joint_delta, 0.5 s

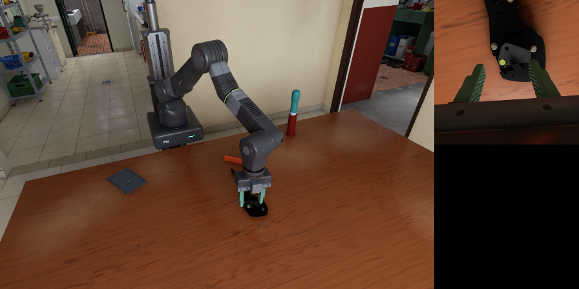R joints -17 65 49 -1 67 -155, 729 129 52, -2 -3 -100, 13 99 -3, 58. Torso joints 420. Base. Camera 1301 -164 703, -80 25 -55, 33 94 -4

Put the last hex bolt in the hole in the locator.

R530474548494530679499 B500500500
